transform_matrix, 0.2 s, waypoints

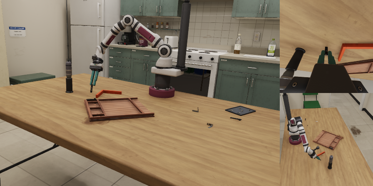R 254 -379 54, 48 17 -86, -32 95 1, 11. Camera 1334 661 406, -82 -51 -26, -54 84 5
matrix: -0.817 -0.318 0.480 0.254 -0.271 0.948 0.167 -0.379 -0.508 0.006 -0.861 0.054; gripper: 0.011

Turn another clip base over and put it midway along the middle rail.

matrix: -0.888 -0.317 0.334 0.253 -0.296 0.948 0.114 -0.379 -0.353 0.002 -0.936 0.051; gripper: 0.005
